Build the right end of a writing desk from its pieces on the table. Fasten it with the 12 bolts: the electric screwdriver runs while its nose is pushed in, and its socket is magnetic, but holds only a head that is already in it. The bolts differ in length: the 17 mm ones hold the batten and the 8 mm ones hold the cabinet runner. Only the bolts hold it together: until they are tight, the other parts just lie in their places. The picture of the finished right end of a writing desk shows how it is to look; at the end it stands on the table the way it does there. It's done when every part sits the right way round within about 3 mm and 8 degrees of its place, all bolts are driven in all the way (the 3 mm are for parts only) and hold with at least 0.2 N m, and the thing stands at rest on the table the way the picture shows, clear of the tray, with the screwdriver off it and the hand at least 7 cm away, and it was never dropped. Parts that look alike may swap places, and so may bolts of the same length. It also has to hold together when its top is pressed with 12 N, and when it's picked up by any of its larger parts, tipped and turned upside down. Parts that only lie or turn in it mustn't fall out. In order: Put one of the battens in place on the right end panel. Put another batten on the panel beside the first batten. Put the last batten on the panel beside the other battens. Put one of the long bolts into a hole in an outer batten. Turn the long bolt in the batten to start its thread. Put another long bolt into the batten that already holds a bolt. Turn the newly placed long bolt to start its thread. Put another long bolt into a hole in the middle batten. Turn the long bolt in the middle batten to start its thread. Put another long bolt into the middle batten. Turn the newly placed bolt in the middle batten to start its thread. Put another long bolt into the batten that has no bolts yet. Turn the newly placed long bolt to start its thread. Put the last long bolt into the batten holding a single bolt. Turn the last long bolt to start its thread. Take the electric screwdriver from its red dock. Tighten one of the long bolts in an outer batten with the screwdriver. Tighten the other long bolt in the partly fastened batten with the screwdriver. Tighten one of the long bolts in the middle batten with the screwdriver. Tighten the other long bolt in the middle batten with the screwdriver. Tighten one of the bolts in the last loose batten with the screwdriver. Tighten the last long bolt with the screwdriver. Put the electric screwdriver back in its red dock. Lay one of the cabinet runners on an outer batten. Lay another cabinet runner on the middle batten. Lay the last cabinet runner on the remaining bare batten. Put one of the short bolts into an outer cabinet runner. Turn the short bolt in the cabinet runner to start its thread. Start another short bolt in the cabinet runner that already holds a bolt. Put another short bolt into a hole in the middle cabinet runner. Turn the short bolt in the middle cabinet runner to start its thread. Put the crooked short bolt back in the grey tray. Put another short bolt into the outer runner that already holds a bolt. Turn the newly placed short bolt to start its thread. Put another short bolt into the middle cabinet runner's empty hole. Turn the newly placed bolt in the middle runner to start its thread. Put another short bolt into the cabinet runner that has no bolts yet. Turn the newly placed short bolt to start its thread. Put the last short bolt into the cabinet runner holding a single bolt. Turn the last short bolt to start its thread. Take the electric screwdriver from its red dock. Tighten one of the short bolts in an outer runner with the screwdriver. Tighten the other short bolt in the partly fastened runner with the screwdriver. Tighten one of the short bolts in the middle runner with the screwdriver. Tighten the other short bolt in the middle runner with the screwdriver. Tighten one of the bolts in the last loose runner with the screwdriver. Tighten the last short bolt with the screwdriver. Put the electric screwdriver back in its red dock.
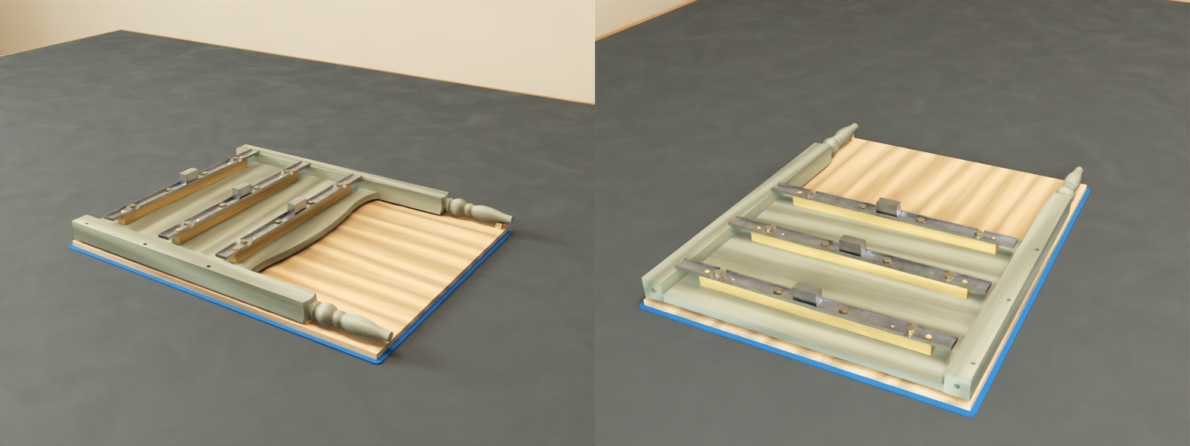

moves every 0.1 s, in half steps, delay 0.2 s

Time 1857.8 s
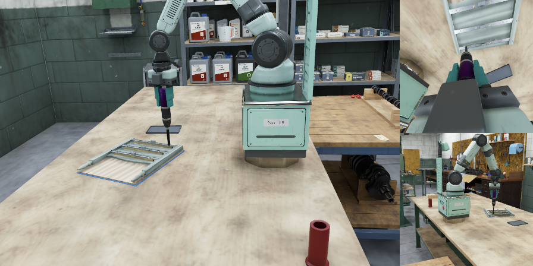C519 R465584573501600500411501546034e512458576

hold
hold
hold
hold
hold
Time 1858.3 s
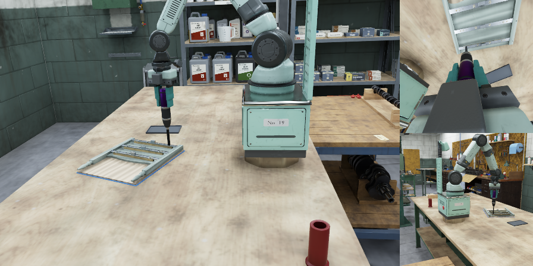C519 R465584573501600500411501546034e512458576

hold
R500502500
R500492500
R496478502
R484466508
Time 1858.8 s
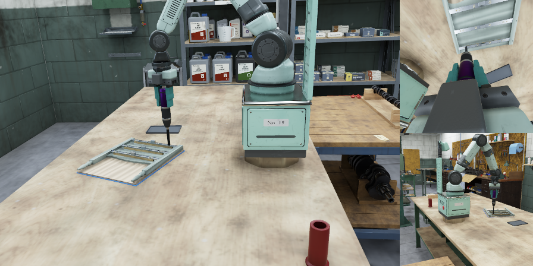C519 R465583573501600500411501546034e512458575

R465462519
R440472532
R422486540
R416492543
R423498542
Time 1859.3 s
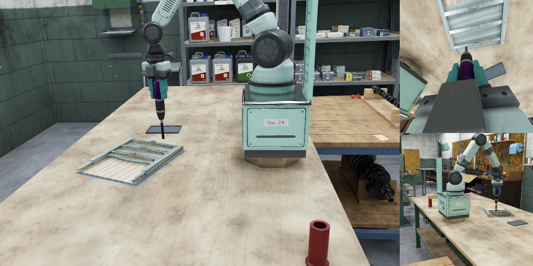C519 R453576579501600500411501546034e511459578

R433502537
R442506531
R457506521
R466508517
R477508513
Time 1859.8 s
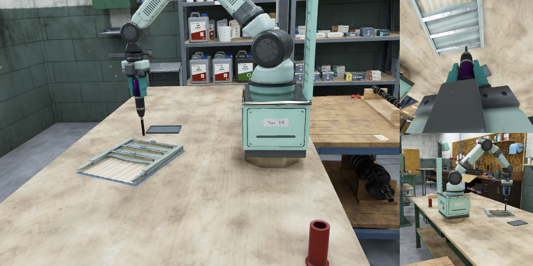C519 R437577587501600500411501546034e501469584

R485508510
R492508506
R496506502
R498504501
R500504500
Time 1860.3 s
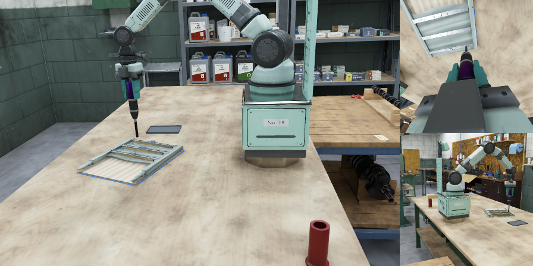C519 R432580590500600500411500546034e498472585

hold
hold
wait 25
R502500499
R502502499
R500502500
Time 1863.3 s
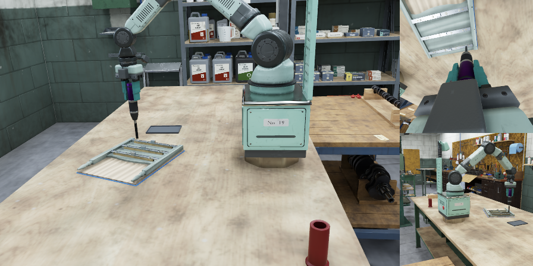C519 R432581590500600500411500546034e497473585

R500502500
R500502500
R500502500
R500502500
R502502499
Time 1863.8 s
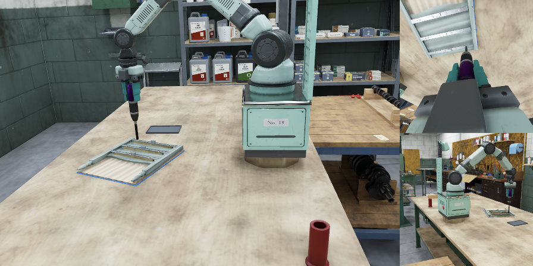C519 R432582590500600500411500546034e497473585

R500502500
R500498500
hold
hold
hold
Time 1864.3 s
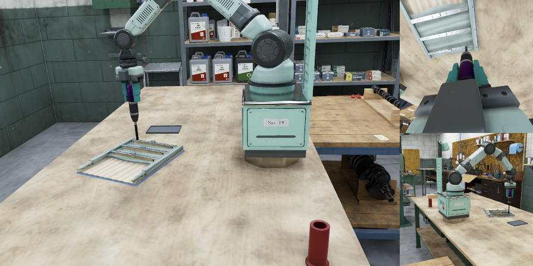C519 R432582590500600500411500546034e497473585

hold
hold
hold
hold
R500500500
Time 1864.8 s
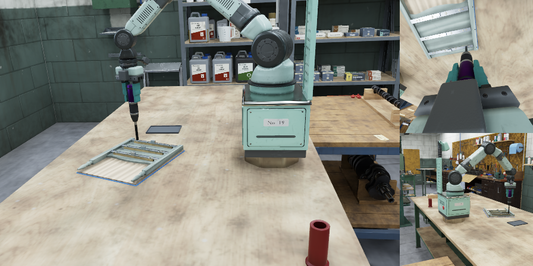C519 R432582590500600500411500546034e497473585

R500504500
R500510500
R502512499
hold
hold
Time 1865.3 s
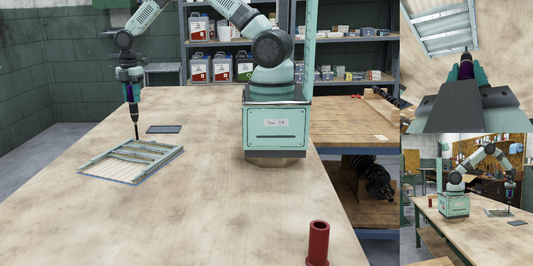C519 R432583590500600500411500546034e496474585

R500508500
hold
hold
R502510499
hold
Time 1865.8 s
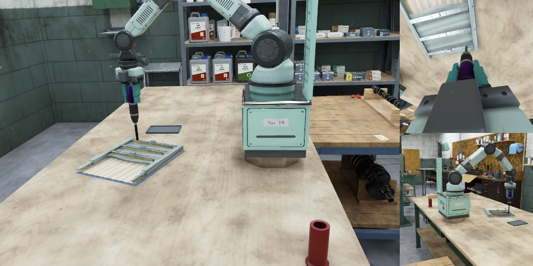C519 R432583590500600500411500546034e496474585

hold
hold
hold
R500510500
hold
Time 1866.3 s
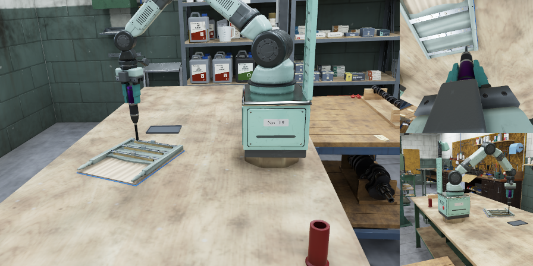C519 R432583590500600500411500546034e496474585

hold
R503510501
hold
hold
hold
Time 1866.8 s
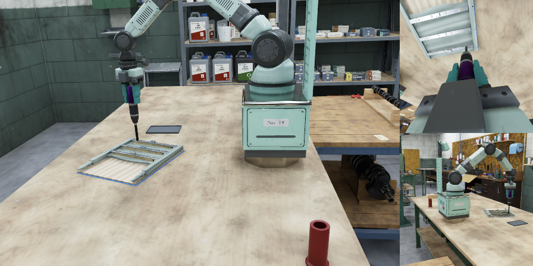C519 R432584590500600500411500546034e496474585

R502510499
hold
hold
hold
R500510500
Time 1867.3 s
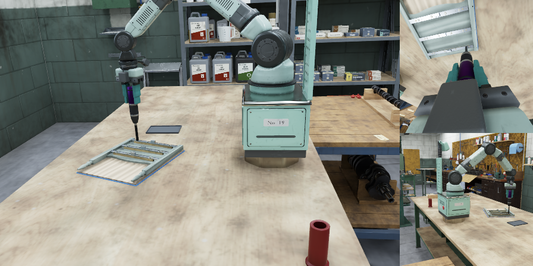C519 R432584590500600500411500546034e496474585

hold
hold
R502510499
hold
hold
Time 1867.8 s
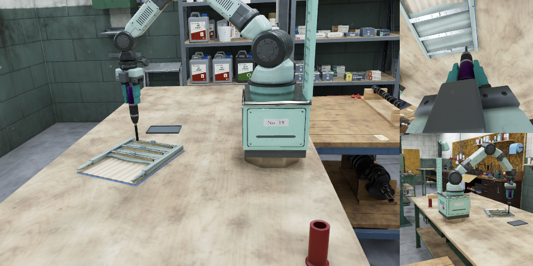C519 R432584590501600500411500546034e496474585

hold
hold
hold
hold
hold
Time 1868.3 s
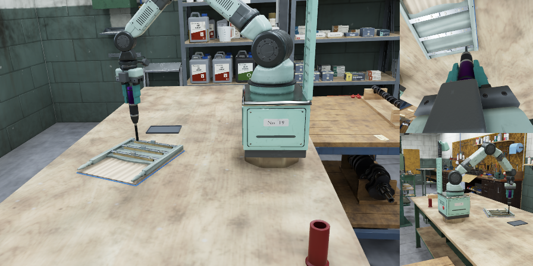C519 R432584590500600500411500546034e496474585

hold
hold
hold
hold
hold
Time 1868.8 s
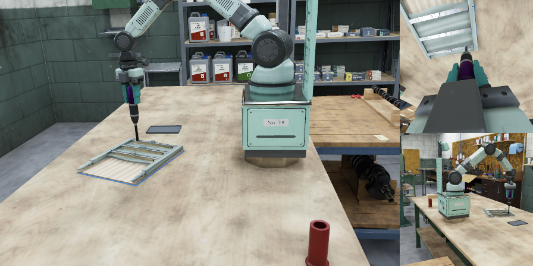C519 R432584590500600500411500546034e496474585

hold
hold
hold
hold
hold
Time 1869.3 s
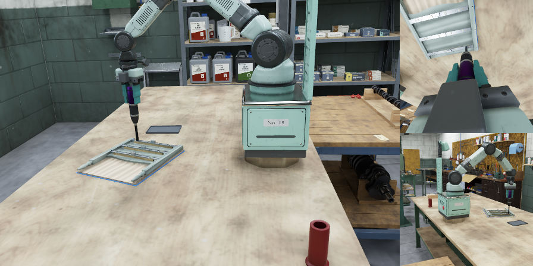C519 R432584590500600500411500546034e496474585

hold
hold
hold
hold
hold
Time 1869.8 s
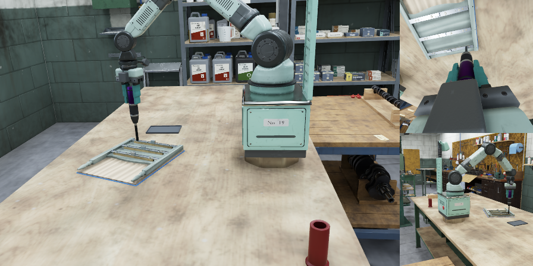C519 R432584590500600500411500546034e496474585

hold
hold
hold
hold
hold
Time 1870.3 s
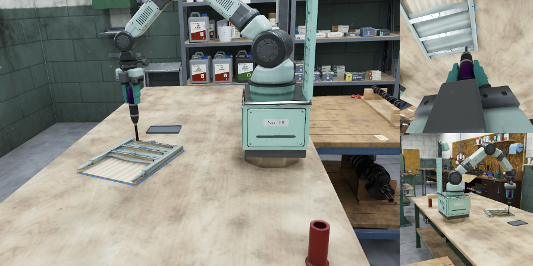C519 R432584590500600500411500546034e496474585

hold
hold
hold
hold
hold
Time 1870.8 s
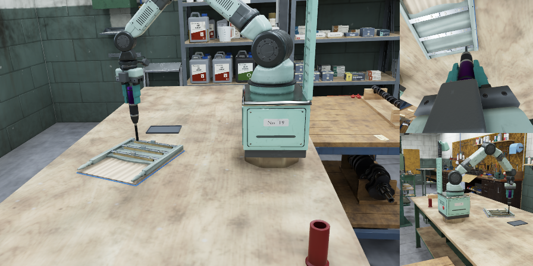C519 R432584590500600500411500546034e496474585

hold
hold
hold
hold
hold
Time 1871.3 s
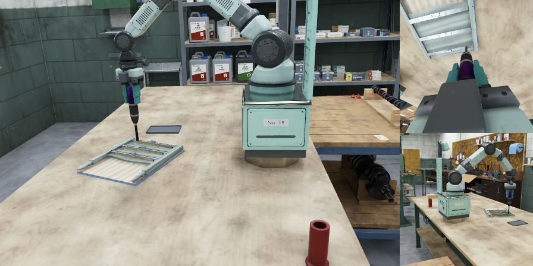C519 R432584590500600500411500546034e496474585

hold
hold
hold
hold
hold
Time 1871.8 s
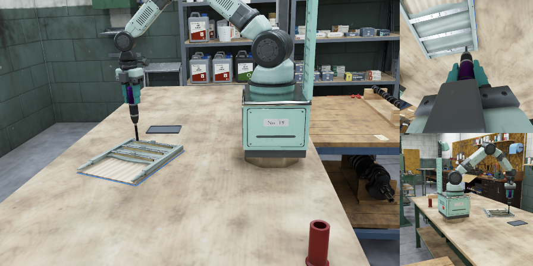C519 R432584590500600500411500546034e496474585

hold
hold
hold
hold
hold
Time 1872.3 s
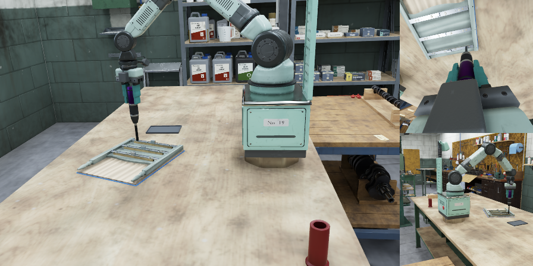C519 R432584590500600500411500546034e496474585

hold
hold
hold
hold
hold
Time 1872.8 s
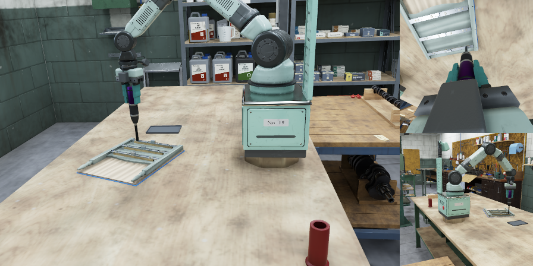C519 R432584590500600500411500546034e496474585

hold
hold
hold
hold
hold
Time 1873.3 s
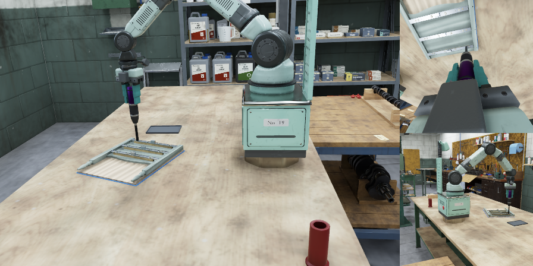C519 R432584590500600500411500546034e496474585

hold
hold
hold
hold
hold
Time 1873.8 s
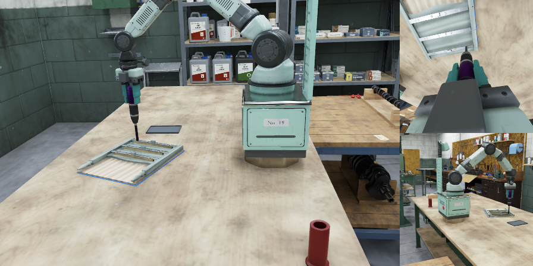C519 R432584590500600500411500546034e496474585

hold
hold
hold
hold
hold
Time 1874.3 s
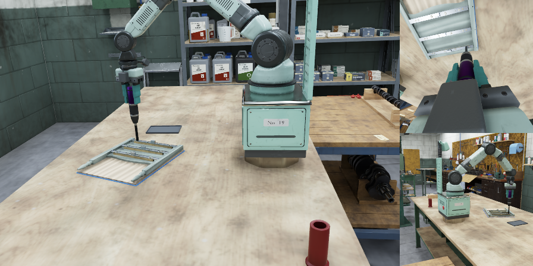C519 R432584590500600500411500546034e496474585

hold
hold
hold
hold
hold
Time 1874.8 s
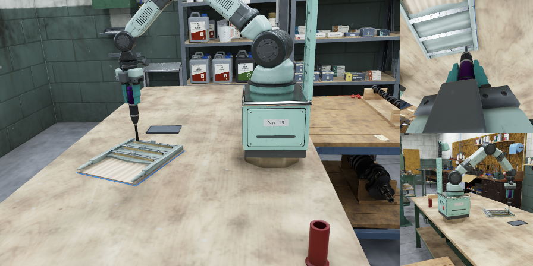C519 R432584590500600500411500546034e496474585

hold
hold
hold
hold
hold
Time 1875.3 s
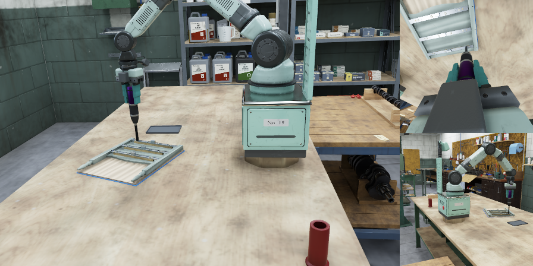C519 R432584590500600500411500546034e496474585

hold
hold
hold
hold
hold
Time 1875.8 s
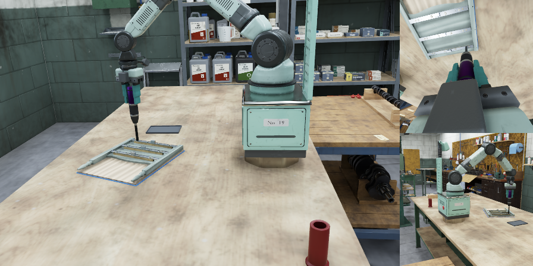C519 R432584590500600500411500546034e496474585

hold
hold
hold
hold
hold
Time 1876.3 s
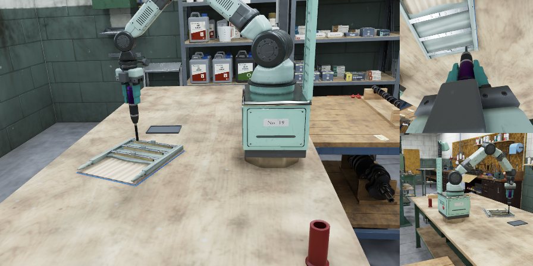C519 R432584590500600500411500546034e496474585

hold
hold
hold
hold
hold
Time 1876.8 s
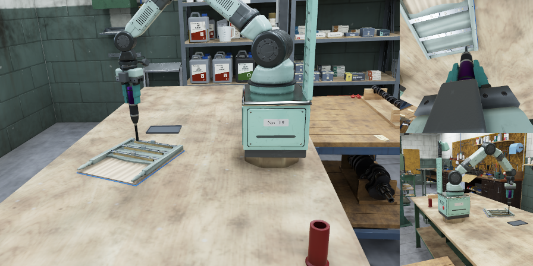C519 R432584590500600500411500546034e496474585

hold
hold
hold
hold
hold
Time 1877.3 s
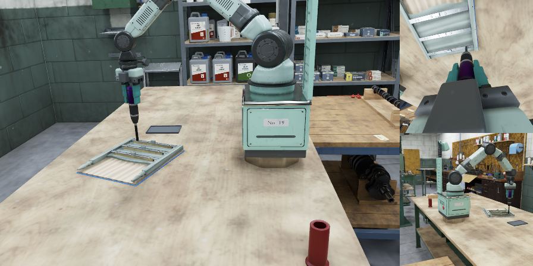C519 R432584590500600500411500546034e496474585

hold
hold
hold
hold
hold
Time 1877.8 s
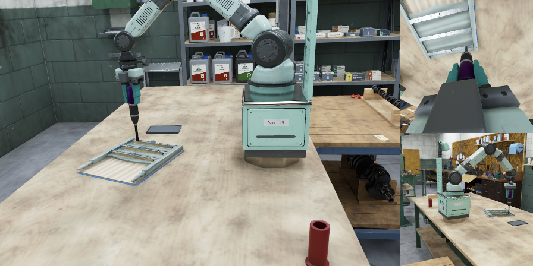C519 R432584590500600500411500546034e496474585

hold
hold
hold
hold
hold
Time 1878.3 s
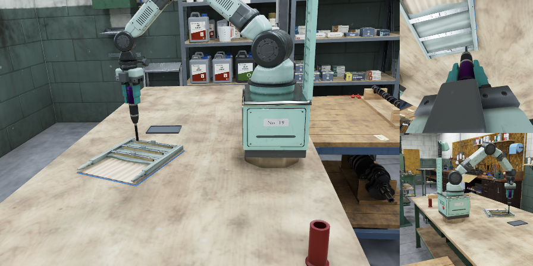C519 R432584590500600500411500546034e496474585

hold
hold
hold
hold
hold
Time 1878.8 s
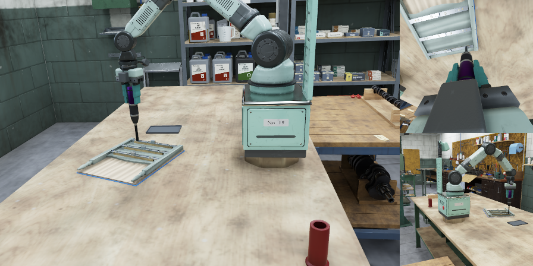C519 R432584590500600500411500546034e496474585

hold
hold
hold
hold
hold
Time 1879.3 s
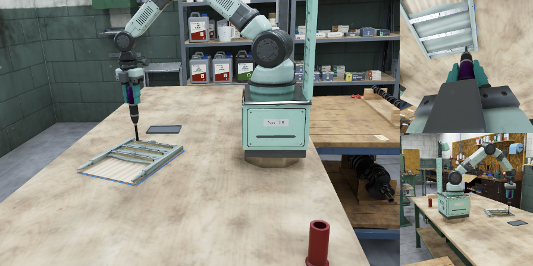C519 R432584590500600500411500546034e496474585

hold
hold
hold
hold
hold
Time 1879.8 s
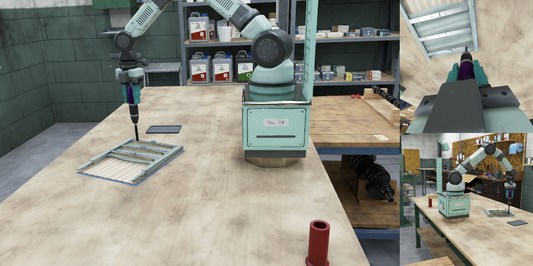C519 R432584590500600500411500546034e496474585

hold
hold
hold
hold
hold
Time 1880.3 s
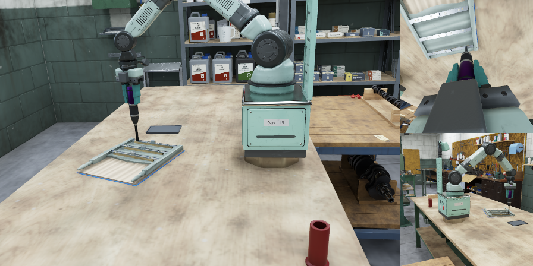C519 R432584590500600500411500546034e496474585

hold
hold
hold
hold
hold
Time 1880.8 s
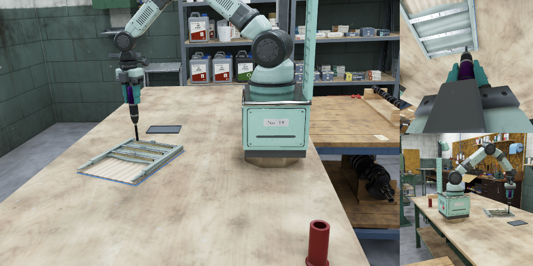C519 R432584590500600500411500546034e496474585

hold
hold
hold
hold
hold
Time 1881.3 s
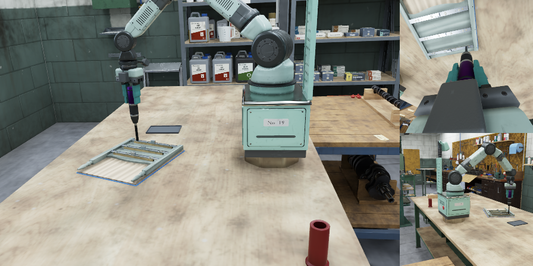C519 R432584590500600500411500546034e496474585

hold
hold
hold
hold
hold
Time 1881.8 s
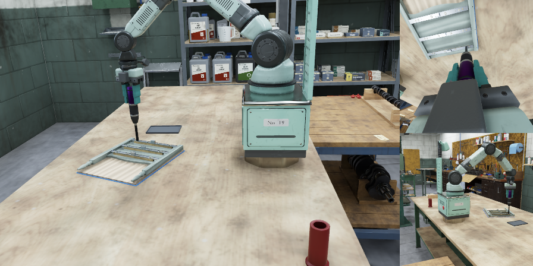C519 R432584590500600500411500546034e496474585

hold
hold
hold
hold
hold
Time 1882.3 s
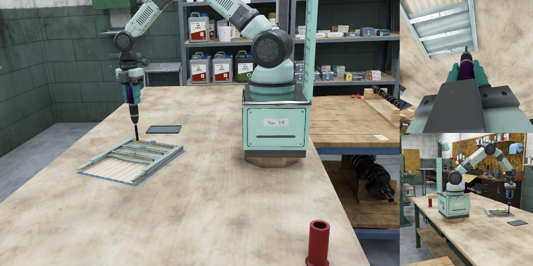C519 R432584590500600500411500546034e496474585

hold
hold
hold
hold
hold
